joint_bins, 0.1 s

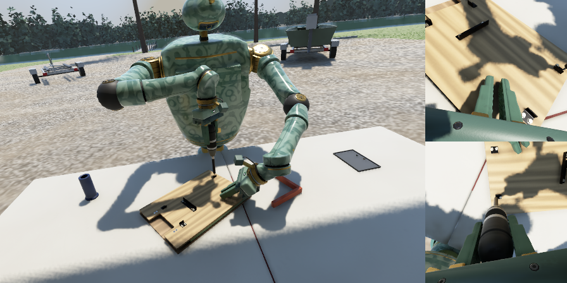R joints 96 22 -88 119 124 -113 92, 379 -44 181, 1 0 -100, 67 -75 1, 35. L joints 71 13 -82 54 143 -77 111, 514 -31 36, -30 -73 -61, -92 38 0, 10. Torso joints 279. Base. Camera 1126 -124 534, -89 10 -44, 15 98 -9

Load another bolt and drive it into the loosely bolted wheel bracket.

128 128 128 128 127 128 128 1 128 128 128 128 128 128 128 23 128 128 128 128
